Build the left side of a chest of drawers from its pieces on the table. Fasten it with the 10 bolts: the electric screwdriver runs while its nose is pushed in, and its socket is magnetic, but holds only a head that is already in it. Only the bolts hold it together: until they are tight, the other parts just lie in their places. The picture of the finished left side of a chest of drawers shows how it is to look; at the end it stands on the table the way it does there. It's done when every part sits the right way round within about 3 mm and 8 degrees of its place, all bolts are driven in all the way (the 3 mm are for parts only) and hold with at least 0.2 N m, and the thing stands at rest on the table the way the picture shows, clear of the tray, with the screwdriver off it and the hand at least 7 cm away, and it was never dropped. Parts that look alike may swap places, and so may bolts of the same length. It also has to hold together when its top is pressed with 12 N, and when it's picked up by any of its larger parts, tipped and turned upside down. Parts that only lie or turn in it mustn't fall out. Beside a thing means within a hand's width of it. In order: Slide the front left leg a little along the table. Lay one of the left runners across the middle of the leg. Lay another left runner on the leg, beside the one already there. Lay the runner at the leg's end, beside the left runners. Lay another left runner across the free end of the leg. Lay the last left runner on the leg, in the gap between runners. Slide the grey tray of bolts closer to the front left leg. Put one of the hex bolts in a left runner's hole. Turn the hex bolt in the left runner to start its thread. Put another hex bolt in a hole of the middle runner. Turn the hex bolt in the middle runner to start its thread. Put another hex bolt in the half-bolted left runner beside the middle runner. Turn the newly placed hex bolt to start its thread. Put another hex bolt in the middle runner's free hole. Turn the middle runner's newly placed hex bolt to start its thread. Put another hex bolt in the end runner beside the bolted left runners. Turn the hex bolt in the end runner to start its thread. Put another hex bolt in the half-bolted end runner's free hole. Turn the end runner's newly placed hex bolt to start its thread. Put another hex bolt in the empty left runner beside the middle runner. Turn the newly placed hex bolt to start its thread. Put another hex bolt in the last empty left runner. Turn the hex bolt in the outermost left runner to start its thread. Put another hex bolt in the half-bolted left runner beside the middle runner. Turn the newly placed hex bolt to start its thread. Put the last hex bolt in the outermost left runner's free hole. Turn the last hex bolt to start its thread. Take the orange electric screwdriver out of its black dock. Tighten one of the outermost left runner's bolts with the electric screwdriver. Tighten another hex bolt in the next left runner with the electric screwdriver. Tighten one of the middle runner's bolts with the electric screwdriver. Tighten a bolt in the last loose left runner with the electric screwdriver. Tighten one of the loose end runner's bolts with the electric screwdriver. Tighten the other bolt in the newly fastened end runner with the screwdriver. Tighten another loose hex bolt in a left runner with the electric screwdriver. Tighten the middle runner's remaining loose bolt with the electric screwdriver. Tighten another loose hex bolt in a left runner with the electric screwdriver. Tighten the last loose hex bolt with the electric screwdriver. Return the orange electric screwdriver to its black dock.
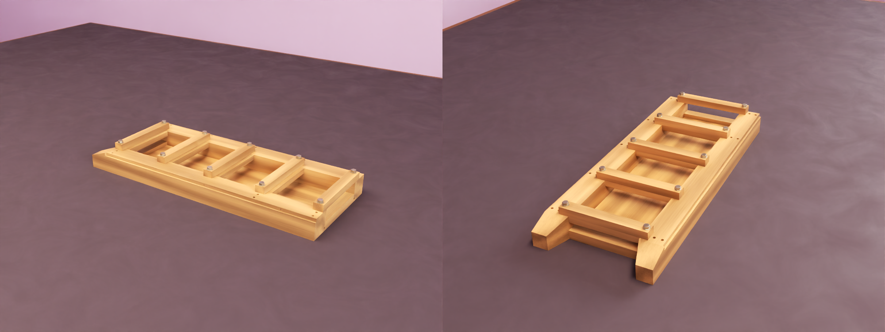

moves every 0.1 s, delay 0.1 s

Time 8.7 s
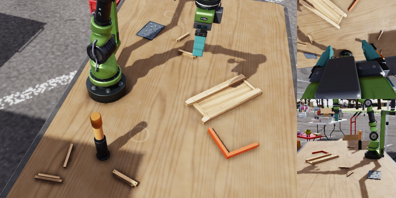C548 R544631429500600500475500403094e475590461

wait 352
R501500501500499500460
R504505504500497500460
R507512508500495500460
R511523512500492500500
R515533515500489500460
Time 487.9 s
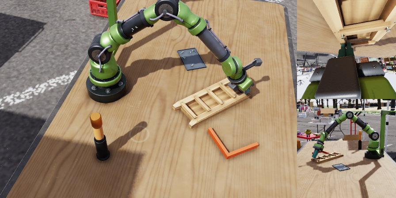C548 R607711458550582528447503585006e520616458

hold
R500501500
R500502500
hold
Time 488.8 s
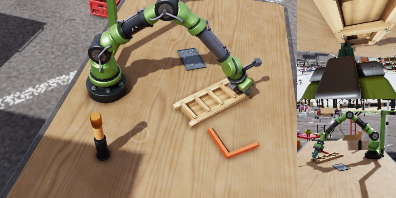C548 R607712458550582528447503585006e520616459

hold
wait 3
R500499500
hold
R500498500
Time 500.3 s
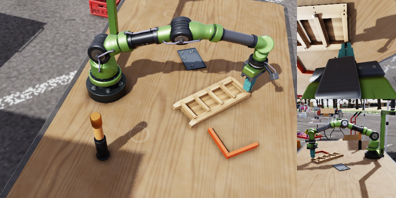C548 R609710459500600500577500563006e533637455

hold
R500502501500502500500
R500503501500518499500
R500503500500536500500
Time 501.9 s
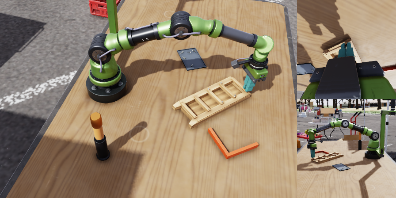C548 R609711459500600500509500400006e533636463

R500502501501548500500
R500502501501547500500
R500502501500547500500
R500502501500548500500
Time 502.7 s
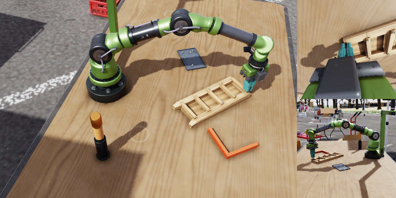C548 R609711459500600500403500478006e533636468

R500502501500548500500
R501502501500547500500
R501502501500547500500
R501502501500547499500
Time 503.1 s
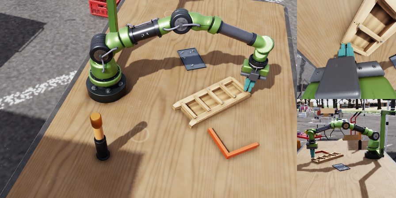C548 R609711459499600500412500548006e534638471

R501502501500548499500
R501502501501548499500
R501502501501547499500
R501502501500547499500
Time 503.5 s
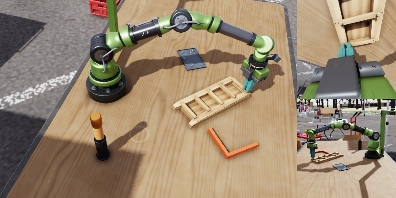C548 R609711459500600500465500594006e534638473

R501502501500548500500
R501502501500545500516
R501502501500529499500
R501502501500511499500
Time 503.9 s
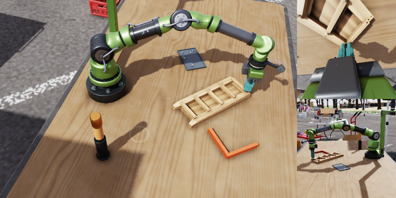C548 R609711459499600500531500595006e534639476

hold
hold
hold
hold
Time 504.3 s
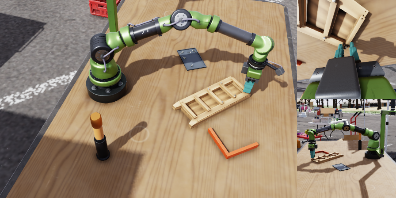C548 R609711460500600500535500594022e534639476

hold
hold
hold
hold
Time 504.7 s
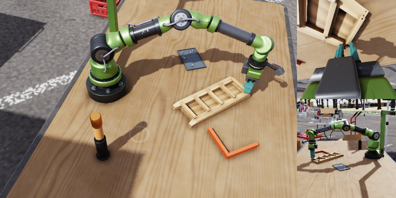C548 R609711460500600500535500594022e534639476

hold
hold
hold
hold
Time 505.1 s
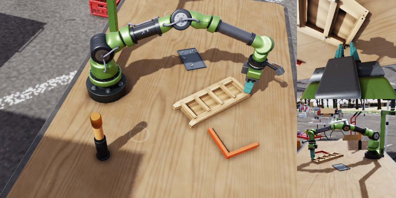C548 R609711459500600500535500594022e534639476

hold
hold
hold
hold
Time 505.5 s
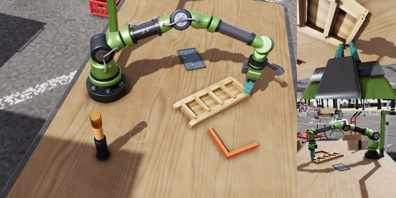C548 R609711459500600500535500594022e534639476

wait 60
R500499500
R500496500
R500492500
R500488500500498500500
R498486502501495500491
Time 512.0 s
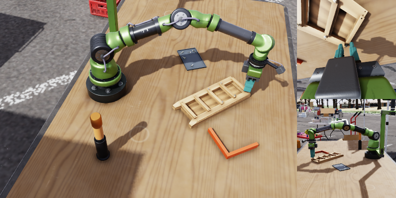C548 R609708459500600500534500594022e534638476

R494486503502490499500
R491489504502484497500
R490493506503478496500
R488497507503474496500e487476496
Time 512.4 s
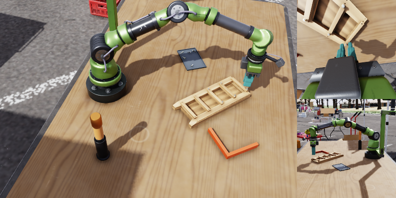C548 R606703461504600504511496599013e530629477

R488499507503473495500
R488500507503472495500
R487500507503472494500
R487500507502472493500
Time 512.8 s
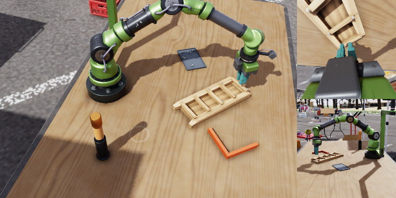C548 R600703464509599511469492595013e524620474

R488500507502472493500
R488500508502473493500
R489500508501473493500
R489500508501472492500
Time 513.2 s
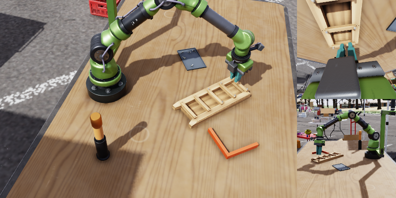C548 R596703467514598517436495577013e519614471

R489501508501473491500
R490501509500473491500
R490501509500473490500
R490500509500473490500
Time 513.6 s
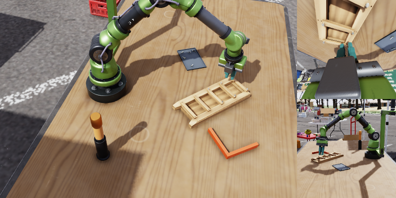C548 R591704472519595525409508540013e514608466

R490500509499474489500
R491500510499474489500
R490500510499474489500
R490500510499474488500
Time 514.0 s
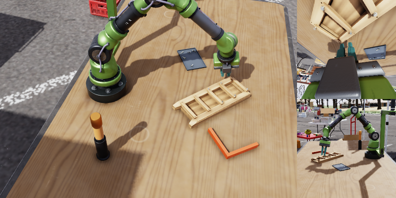C548 R586704476523592532403524501013e510605460

R490499511498474487500
R489499511498474486500
R489498511497475486500
R489498511497476486500
